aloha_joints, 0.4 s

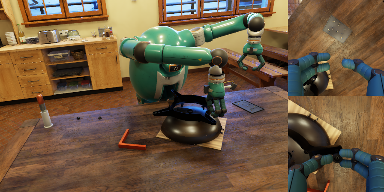R joints 111 36 -83 58 100 -86 60, 615 -83 174, 0 0 -100, 97 -26 0, 11, tips 0 -14 130, 12 14 130, -12 14 130. L joints 105 88 -73 113 -75 91 79, 442 301 243, -1 0 -100, 87 50 0, 22, tips 0 20 129, 12 -19 131, -12 -19 131. Torso joints 437. Base. Camera 1197 -618 614, -85 34 -41, 40 91 -8
[1.824, 1.535, -1.278, 1.964, -1.308, 1.588, 1.376, 0.17, 0.000, 0.020, 0.129, 0.012, -0.019, 0.131, -0.012, -0.019, 0.131, 1.938, 0.630, -1.454, 1.015, 1.744, -1.509, 1.049, 0.09, 0.000, -0.014, 0.130, 0.012, 0.014, 0.130, -0.012, 0.014, 0.130, 0.437, 0.000, 0.000, 0.000]

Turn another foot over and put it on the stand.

[1.824, 1.535, -1.278, 1.964, -1.307, 1.587, 1.376, 0.17, 0.000, 0.020, 0.129, 0.012, -0.019, 0.131, -0.012, -0.019, 0.131, 1.935, 0.630, -1.454, 1.016, 1.742, -1.506, 1.049, 0.00, 0.000, -0.011, 0.128, 0.012, 0.012, 0.129, -0.012, 0.011, 0.128, 0.437, 0.000, 0.000, 0.000]
